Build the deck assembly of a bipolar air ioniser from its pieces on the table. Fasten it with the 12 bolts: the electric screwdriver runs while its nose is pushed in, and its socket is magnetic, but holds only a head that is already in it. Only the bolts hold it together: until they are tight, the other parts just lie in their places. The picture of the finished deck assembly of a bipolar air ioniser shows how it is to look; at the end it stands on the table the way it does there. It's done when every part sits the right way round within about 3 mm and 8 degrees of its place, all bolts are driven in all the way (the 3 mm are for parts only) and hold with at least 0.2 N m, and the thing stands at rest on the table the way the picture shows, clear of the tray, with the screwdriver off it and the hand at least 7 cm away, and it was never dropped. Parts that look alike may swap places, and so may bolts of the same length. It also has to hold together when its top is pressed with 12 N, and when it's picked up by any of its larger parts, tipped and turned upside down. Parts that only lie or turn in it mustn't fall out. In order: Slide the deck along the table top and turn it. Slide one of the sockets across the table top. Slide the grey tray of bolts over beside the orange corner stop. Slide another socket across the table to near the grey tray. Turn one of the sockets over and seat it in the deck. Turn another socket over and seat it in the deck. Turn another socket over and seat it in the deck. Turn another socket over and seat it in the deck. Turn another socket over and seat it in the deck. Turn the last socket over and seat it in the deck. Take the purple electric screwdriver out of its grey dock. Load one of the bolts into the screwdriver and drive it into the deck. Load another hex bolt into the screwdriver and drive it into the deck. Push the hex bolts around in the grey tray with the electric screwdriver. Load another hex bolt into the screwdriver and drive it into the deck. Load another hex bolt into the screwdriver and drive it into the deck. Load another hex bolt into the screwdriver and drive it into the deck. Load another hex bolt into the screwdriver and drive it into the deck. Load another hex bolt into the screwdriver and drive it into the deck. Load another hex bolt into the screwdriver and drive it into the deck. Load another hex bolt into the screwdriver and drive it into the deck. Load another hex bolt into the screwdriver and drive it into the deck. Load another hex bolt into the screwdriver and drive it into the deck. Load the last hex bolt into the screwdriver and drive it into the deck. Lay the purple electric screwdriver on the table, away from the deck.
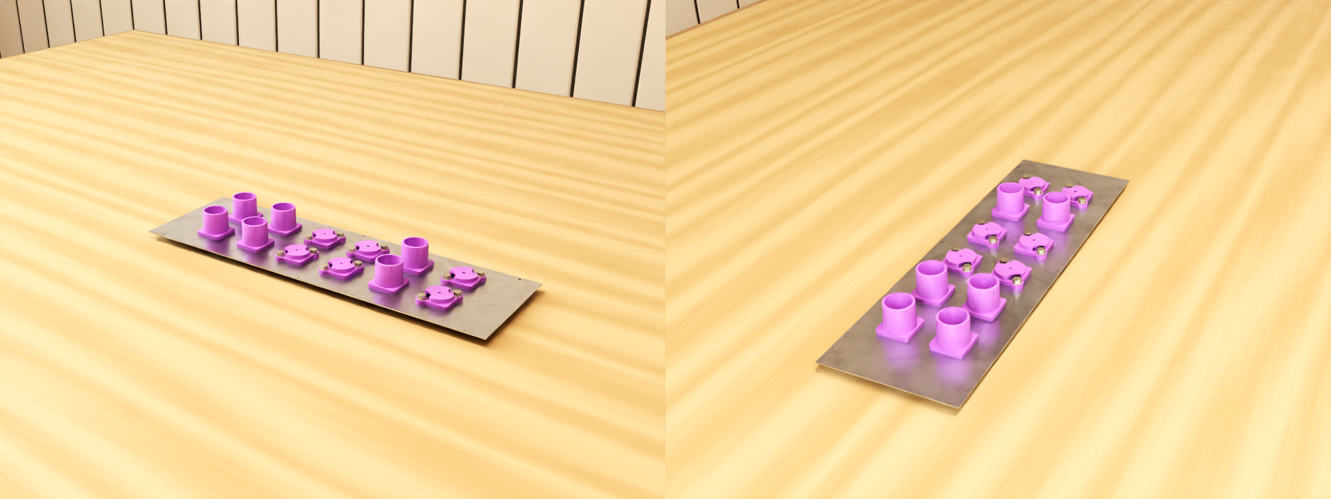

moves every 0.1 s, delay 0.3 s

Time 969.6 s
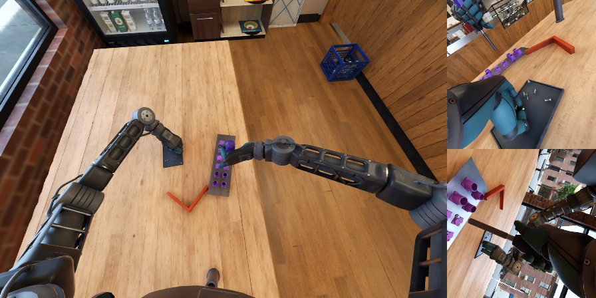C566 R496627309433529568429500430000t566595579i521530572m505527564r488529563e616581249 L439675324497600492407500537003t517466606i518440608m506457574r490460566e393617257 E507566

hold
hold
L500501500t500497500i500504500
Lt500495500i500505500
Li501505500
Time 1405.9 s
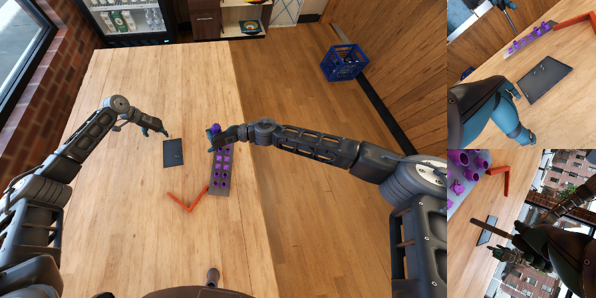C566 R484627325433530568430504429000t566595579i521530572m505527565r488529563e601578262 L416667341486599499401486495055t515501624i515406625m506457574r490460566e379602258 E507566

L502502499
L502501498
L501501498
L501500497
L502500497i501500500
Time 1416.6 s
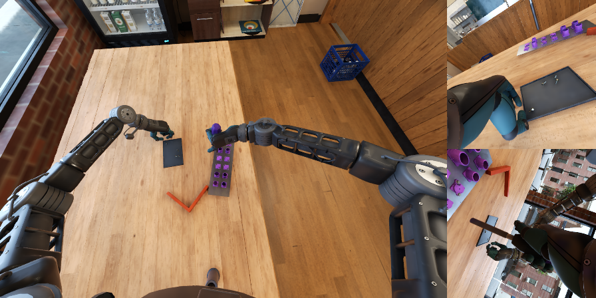C566 R484627325433530568430504429000t566595579i521530572m505527565r488529563e601578262 L425671338496599489406493465003t517466606i518440607m506456574r490460566e379605254 E507566

L501503496
L502504496
L501505498
L500505499
L500504500
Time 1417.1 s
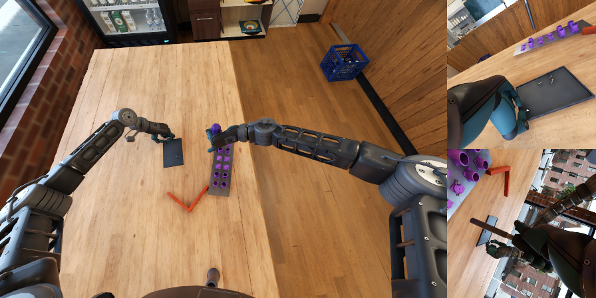C566 R484627325433530568430504429000t566595579i521530572m505527565r488529563e601578262 L426673336496599489406493467003t517466606i518440607m506456574r490460566e378606253 E507566

hold
L501501501
L500501501
L500502501
hold
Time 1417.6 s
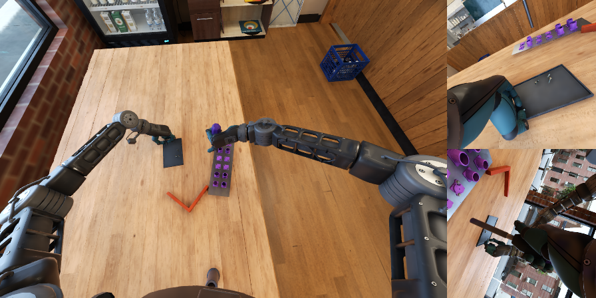C566 R484627325433530568430504429000t566595579i521530572m505527565r488529563e601578262 L426675336496599489406493467003t517466606i518440607m506456574r490460566e379607253 E507566

L500502500
L499502500
L500500500
hold
hold
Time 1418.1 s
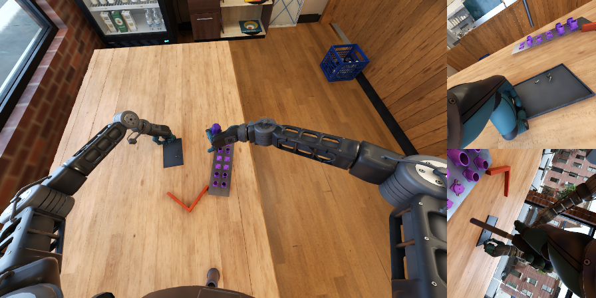C566 R484627325433530568430504429000t566595579i521530572m505527565r488529563e601578262 L427676336496599489406493467003t517466606i518440607m506456574r490460566e379607253 E507566

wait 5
L500502500t500501501
L500503500t500496500i501505500
hold
hold
Li500504501
Lt500499501i500504501
Lt500498500
Lt500499499i500502499m500500499r500500499
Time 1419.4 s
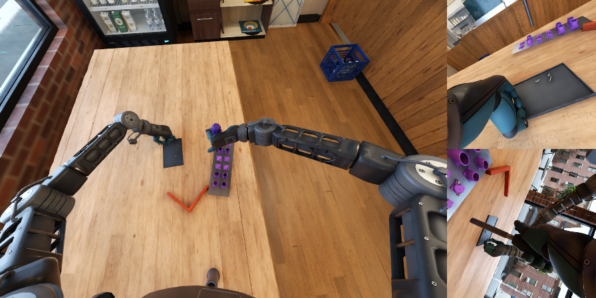C566 R486629331433530568430504429000t566595579i521530572m505527565r488529563e603580268 L429678342496599489406493467000t518462606i519445607m506456574r490460566e381609259 E507566

L499502499t500497497i500504498m500500497r500500497
Lt501496497i501504498
Lt501495497i501504498m500500497r500500497
Lm500500497r500500497
Lt500497499i500503499m500500497r500500497
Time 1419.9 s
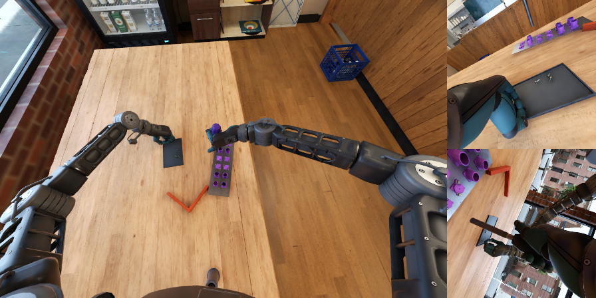C566 R486629331433530568430504429000t566595579i521530572m505527565r488529563e603580268 L429678342497599489406493467000t518462606i519448607m506456572r490460564e381609259 E507566

Lm500500497r500500497
Lm500500497r500499498
hold
L500498499r500499499
L501486498498498498500r500499500
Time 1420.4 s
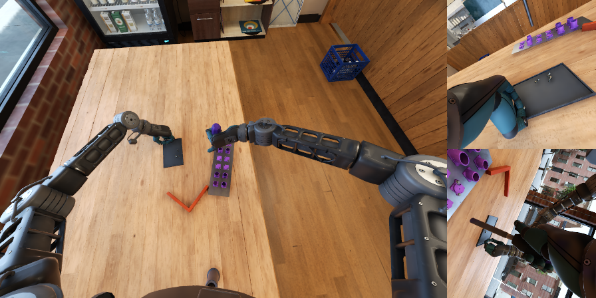C566 R484627325433530568430504429000t566595579i521530572m505527565r488529563e601578262 L427676336496599489406493467000t518462606i519449607m506456568r490460560e379607253 E507566

L502477496496495494500t500496498i501504498
L503480495493491489500t500495498m500500499r500499499
L503488492490488485500i501505497m500499498
L504494489489486483500m500499498r500499498
L504495489489486483500m500499498
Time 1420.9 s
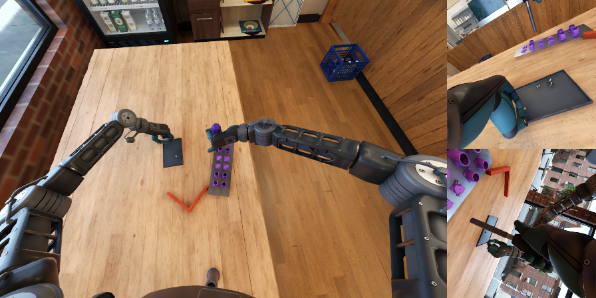C566 R484627325433530568430504429000t566595579i521530572m505527565r488529563e601578262 L427670335503599485407497462000t518461606i519449608m506456566r490458559e377605251 E507566

L503496490488486483500
R496496499500500501500 L502496491488486483500r500500499
R486488496503499507500 L503496490489486483500
R475481492505498512500 L504495489489486483500
R466482490506498515500 L503496488488486483500
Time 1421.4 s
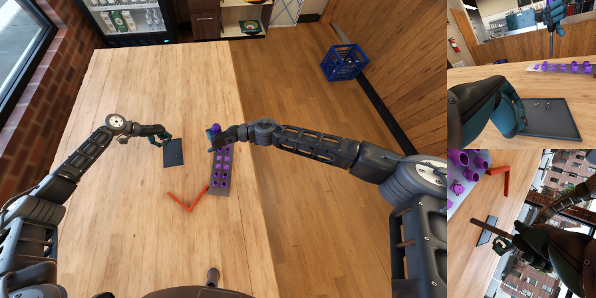C566 R484626325433530568430503429000t566595579i521530572m505527565r488529563e601578262 L431666328542586470424515436000t518461606i519449608m506455563r490457556e374609244 E507566

R460486490507499517500 L504496488488486483500e494503481
R454494488507499517500 L505496488489486483500
R451499487506498516500 L504497488489486484500
R454503488506498514500 L505497487488486483500m500500499
R461505492505499511500 L505496488488486483500e501513472
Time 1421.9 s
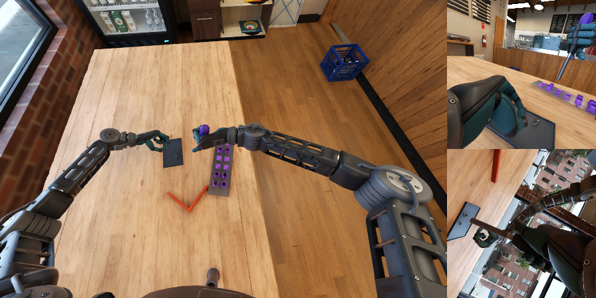C566 R467618321426505568432494427000t566595579i521530572m505527565r488529563e591600260 L434662322571563469447519417000t518461606i519449608m506455563r490457556e371611234 E507566

R471507497 L506497488489486483500e507519467
R481508501 L505498489491487485500e510519469
R492505502 L503499494494492491500
L501499499
hold
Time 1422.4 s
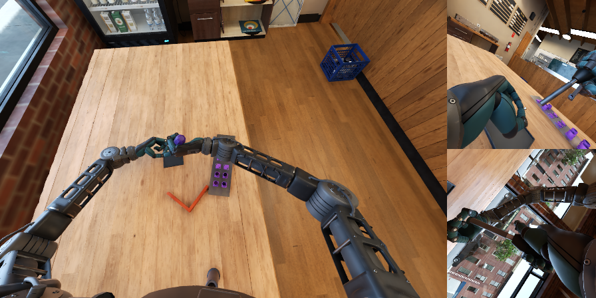C566 R446620317426485565436487424000t566595579i521530572m505527565r488529563e573614258 L438659316593532481476511404000t518461606i519449608m507455562r490457556e373618218 E507566

hold
hold
Li501506496
hold
hold
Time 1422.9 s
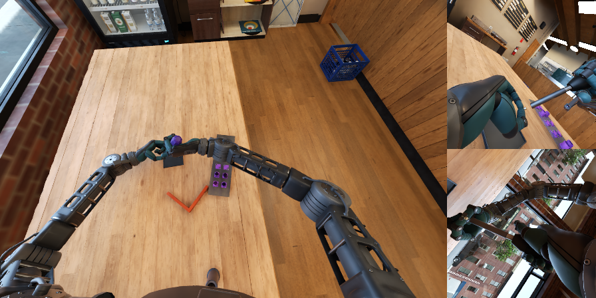C566 R447623323426486565436487424000t566595579i521530572m505527565r488529563e574617264 L440661321595526484481509402000t518461606i519449608m507455562r490457556e375621223 E507566

hold
hold
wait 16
Lt500496499
hold
hold
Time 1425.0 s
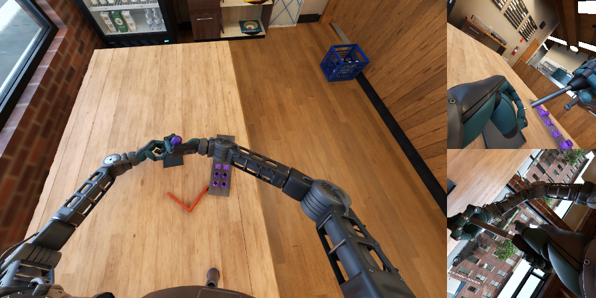C566 R445621317426486565436487424000t566595579i521530572m505527565r488529563e572615258 L438659315595526484481509402000t518461606i519449608m507455562r490457556e373619217 E507566

Lt500496498i501506495
hold
hold
hold
hold
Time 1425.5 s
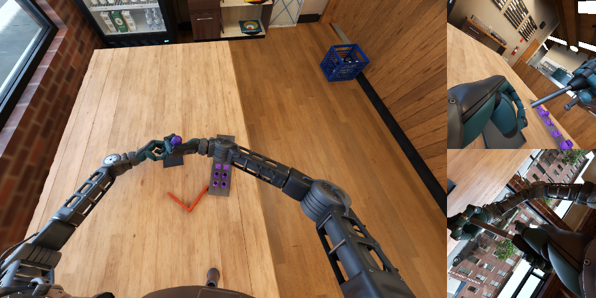C566 R445621317426486565436487424000t566595579i521530572m505527565r488529563e572615258 L438659315595526484481509402000t518461606i519449608m507455562r490457556e373619217 E507566

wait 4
R498502501
R497506501 L501500500500501500500
R497506501
Lt500496499
hold
hold
hold
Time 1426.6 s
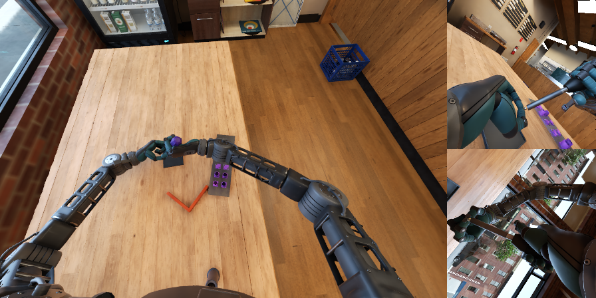C566 R444623317426486565436487424000t566595579i521530572m505527565r488529563e570616257 L438659315595527483480509402000t518461606i519449608m507455562r490457556e373619217 E507566

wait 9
R499501501
hold
R499501501
hold
hold
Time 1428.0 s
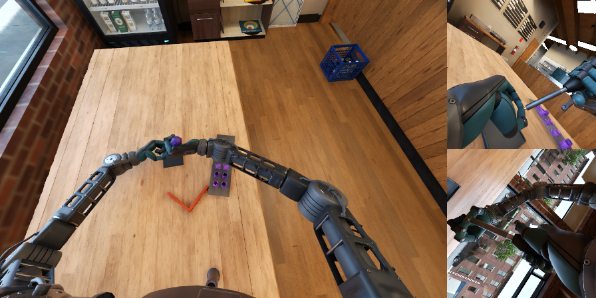C566 R444623317426486565436487424000t566595579i521530572m505527565r488529563e570616257 L438659315595526483480509402000t518461606i519449608m507455562r490457556e373619217 E507566

R500500501 Lt501494496i501504498
hold
hold
R499500500
L500500500501498500500e505506493
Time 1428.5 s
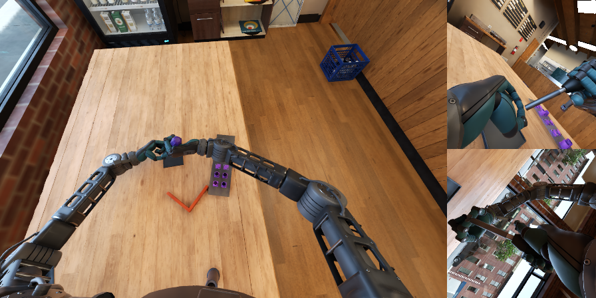C566 R444624318426486565436487424000t566595579i521530572m505527565r488529563e570616257 L438659315595526483480509402000t518460606i520450607m507455562r490457556e373619217 E507566

R500500499 L500500500503495499500
R501500500 L500501499503495499500e508510487
L499501499502496499500
R500499502 L499500501500500500500
L499499502498503501500
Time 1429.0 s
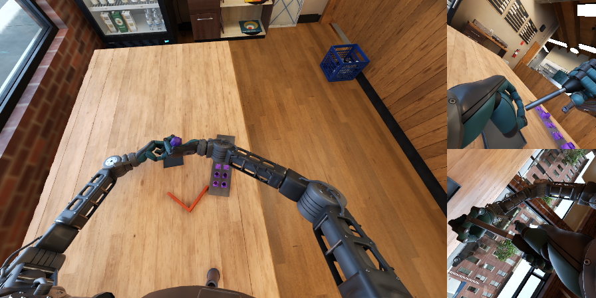C566 R446626323426486565436487424000t566595579i521530572m505527565r488529563e572618263 L441661321596526489485512402000t518460606i520450607m507455562r490457556e378624219 E507566

R499499501 L500499502497505501500
R499499500 L501500500497505501500
R500500499 L500500500497505501500
L500500501497505501500
L500500501498505501500
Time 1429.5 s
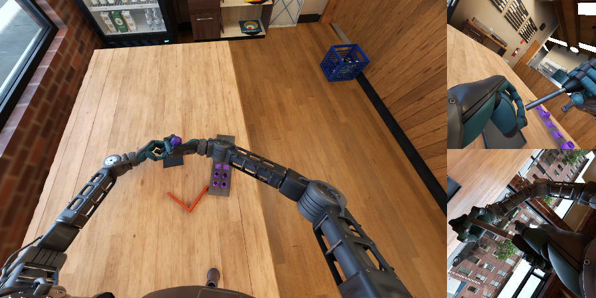C566 R446626324426486565436487424000t566595579i521530572m505527565r488529563e572618263 L441661321595527484481509402000t518460606i520450607m507455562r490457556e377623222 E507566

R500500501 L499500501498505501500
L499500500
R499499501
hold
R501498500
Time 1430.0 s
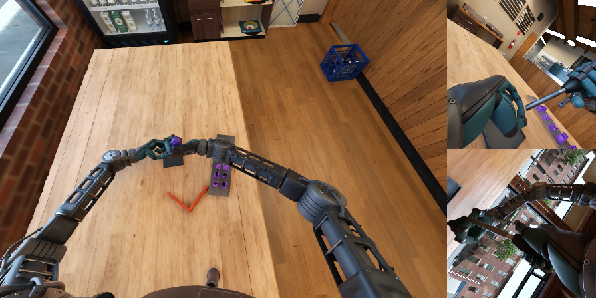C566 R444624318426486565436487424000t566595579i521530572m505527565r488529563e570616257 L438659315593527475472505404000t518460606i520450607m507455562r490457556e375620221 E507566

R501497500
R501496500
R502495499
R502494499
R502494499
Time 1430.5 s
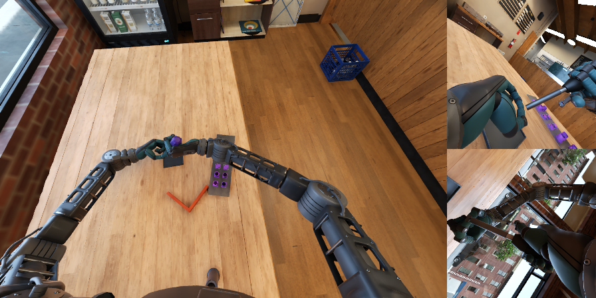C566 R444623318426486565436487424000t566595579i521530572m505527565r488529563e570615257 L438659315593527475472505404000t518460606i520450607m507455562r490457556e374620221 E507566

R502495500
R502497500
hold
hold
hold
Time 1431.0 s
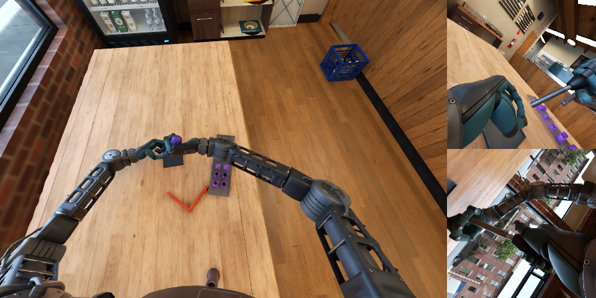C566 R445621317426486565436487424000t566595579i521530572m505527565r488529563e572615258 L438659315593527475472505404000t518460606i520450607m506455562r490457556e374620221 E507566

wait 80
R500497500 L499500500t500497498i500502498m500500502r500500501
R500493500 L497500501t500500499i499498500m500501505r500502504
R502485501498500496500 L496499501t500510500i498487501m500500508r500502508
R504476502496501491500 L495498501t499514502i498486501m500501510r500500507
R516481504494502487500 L495498502t499511501i498488501r500501506
R534497507494502486500 L496499502t499512501i498486500r500501503
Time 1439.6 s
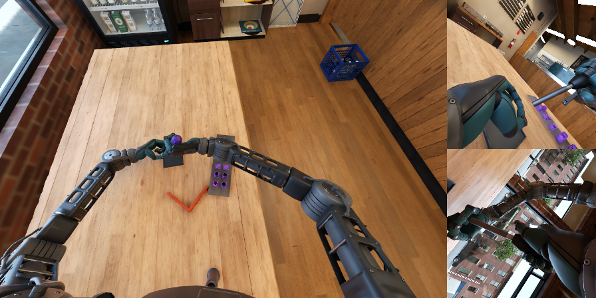C566 R445619317426486565436487424000t566595579i521530572m505527565r488529563e574612259 L437659315593527475472505404000t518460605i519448607m507456566r490459559e374620221 E507566

R545510509494501487500 L496499501t499509501
R547516510494501487500 L496499500501501500500t498511506i498486508
R545517511495501488500 L495499501501502501500t499508503i499492504
R545516510495501488500e525466498 L495498502502504502500t499509507i499490511
R543516510495501488500 L496497503504508505500t499507506i500493508
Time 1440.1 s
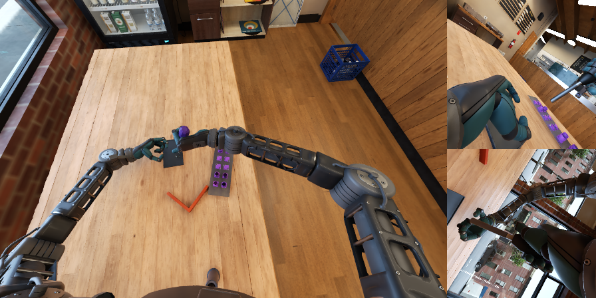C566 R463619326427510568432495427000t566595579i521530572m505527565r488529563e593594270 L437660321593527475472505404024t516480608i516426608m507456574r490460566e376621227 E507566

R539514509495501490500 L498497504507513508500t500511512i500489510
R526510507497501493500 L499495505510517510500t501510509
R511504503 L500495505510518511500
L501495504510519512500t502503501
R499500500499500499500 L501495503511519512500t501502500
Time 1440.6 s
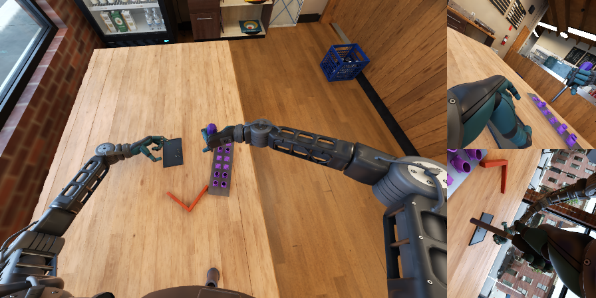C566 R484626325433529568430503429000t566595579i521530572m505527565r488529563e601578262 L433657316585538464457510410048t515495622i515408624m507456574r490460566e374617229 E507566

L501495504511519511500t499501500
L502495503510519511500
L502495503511519511500
L502496503511519512500
L502496503511519512500
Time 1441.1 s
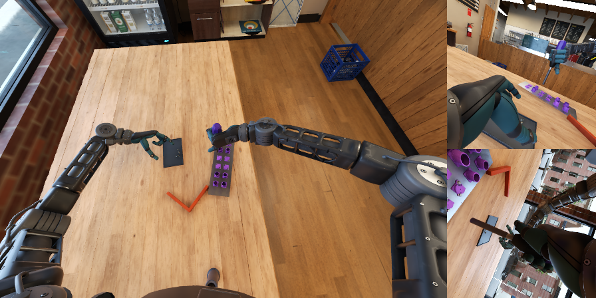C566 R485627325433531568430504429000t566595579i521530572m505527565r488529563e601578262 L432656318555565447424513436054t516501624i515406626m507456574r490460566e377613243 E507566

L502496503512518511500e504489516
L502498503513517511500
L501499502513517512500
L501502502515515511500
L500505502518512510500
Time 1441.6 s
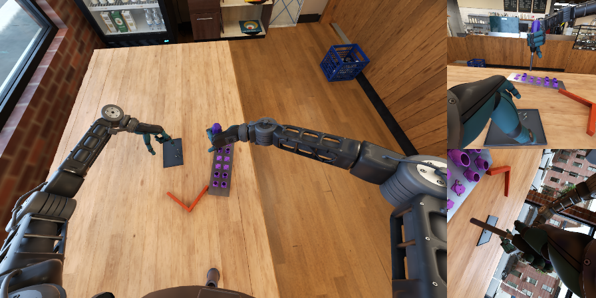C566 R485627325433531568430504429000t566595579i521530572m505527565r488529563e601578262 L432655319524583449406506465054t515500624i515406626m507456574r490460566e379608252 E507566

L499510501520510509500
L499515501521509509500
R500499500 L500518502520508508500
L499518502518507507500
L499513501512505505500
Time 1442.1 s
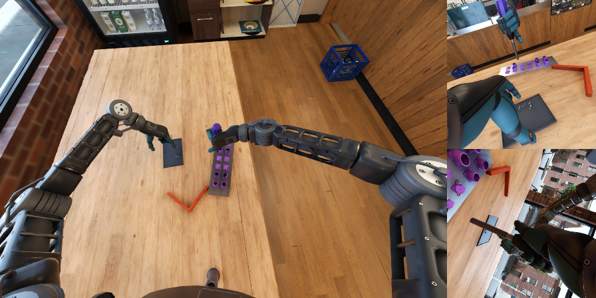C566 R487629331433531568430504429000t566595579i521530572m505527565r488529563e603580268 L433662327494598481401492490054t515500624i515406626m507456574r490460566e378609255 E507566

L499506500505502502500
L500501501
hold
hold
hold
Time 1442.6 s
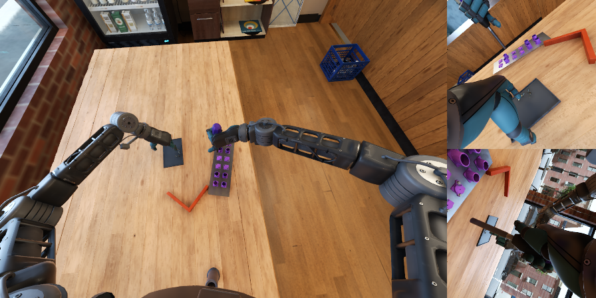C566 R485627325433531568430504429000t566595579i521530572m505527565r488529563e601578262 L430665323486599500401486495054t515500624i515406626m507456574r490460566e374607246 E507566

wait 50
L500501499
L500502497
L500502496
L501502496
L501503497
L501503497
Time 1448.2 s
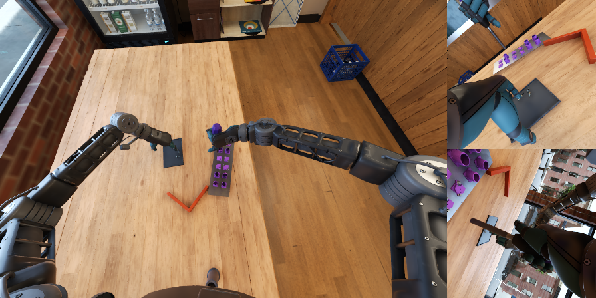C566 R485627325433531568430504429000t566595579i521530572m505527565r488529563e601578262 L430666322486599499401486495054t515500624i515406626m507456574r490460566e373607245 E507566

L501503497
L500504497
L500504497
L500503497
L500504498
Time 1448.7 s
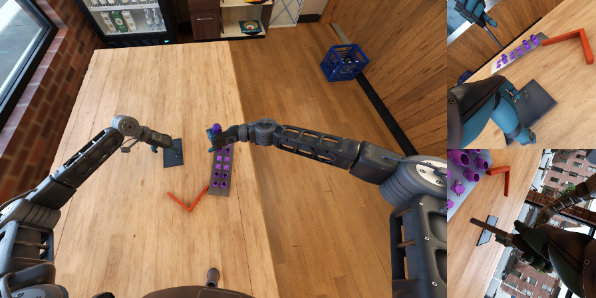C566 R485627325433531568430504429000t566595579i521530572m505527565r488529563e601578262 L430668320486599499401486495054t515500624i515406626m507456574r490460566e373607244 E507566

L500504499
L500504500
hold
L500502501
hold
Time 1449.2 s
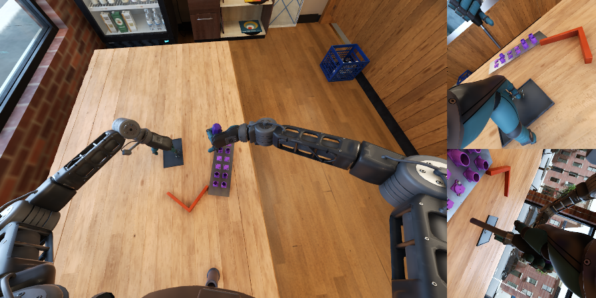C566 R485627325433531568430504429000t566595579i521530572m505527565r488529563e601578262 L430670319486599499401486495054t515500624i515406626m507456574r490460566e373607243 E507566

L500500500
hold
Li500499500
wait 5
L500500498
L499500495
L498500494
L498500494
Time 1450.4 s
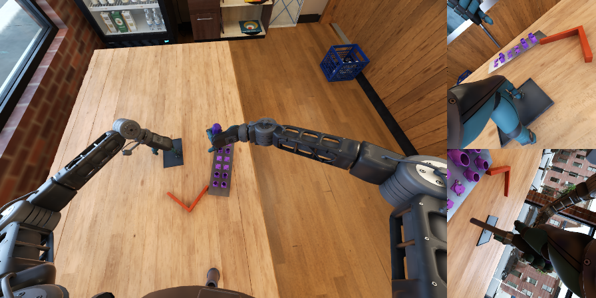C566 R485627325433531568430504429000t566595579i521530572m505527565r488529563e601578262 L430670319486599499401486495055t515500624i515405626m507456574r490460566e373607243 E507566

L498500494i500501500
L498499494
L499499496
hold
L500500501
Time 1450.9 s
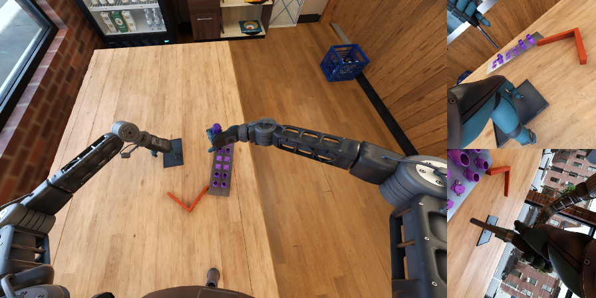C566 R485627325433531568430504429000t566595579i521530572m505527565r488529563e601578262 L430670316486599499401486495054t515500624i515406626m507456574r490460566e370606240 E507566

hold
hold
hold
L502496501
L505490503
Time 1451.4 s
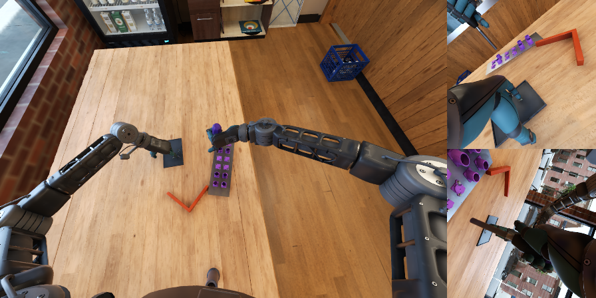C566 R485627325433531568430504429000t566595579i521530572m505527565r488529563e601578262 L429670315486599499401486495054t515500624i515406626m507456574r490460566e370606240 E507566

L510491506
L514497509
L513502508
L507505504
L501506501
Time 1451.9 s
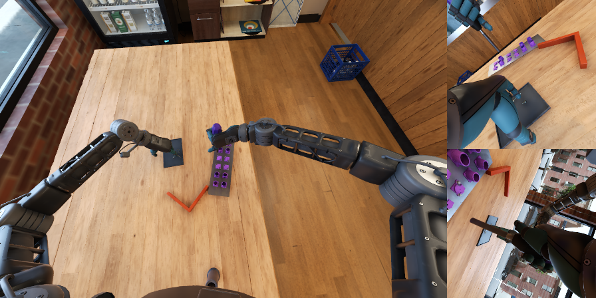C566 R485627325433531568430504429000t566595579i521530572m505527565r488529563e601578262 L432667317486599499401486495054t515500624i515406626m507456574r490460566e372607243 E507566

L498506499
L497504498
L496501498
L495500497
L495500496
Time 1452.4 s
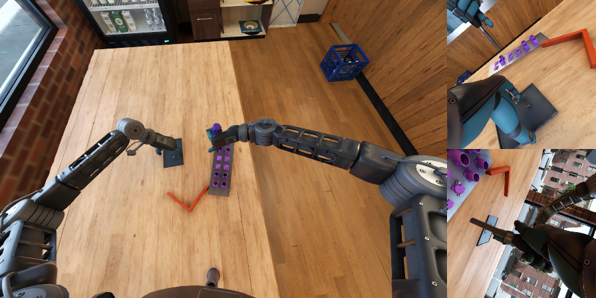C566 R485627325433531568430504429000t566595579i521530572m505527565r488529563e601578262 L435670318486599499401486495054t515500624i515406626m507456574r490460566e374608243 E507566

L496500494
L497500494
L498500496
hold
L500500500
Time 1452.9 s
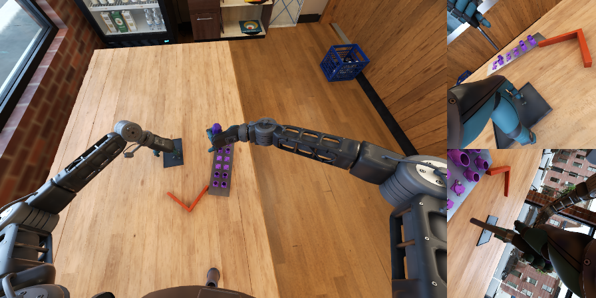C566 R485627325433531568430504429000t566595579i521530572m505527565r488529563e601578262 L432670316486599499401486495054t515500624i515406626m507456574r490460566e371607241 E507566

hold
hold
hold
L500498500t500496499i500505498
L501490500t500491494i500511488
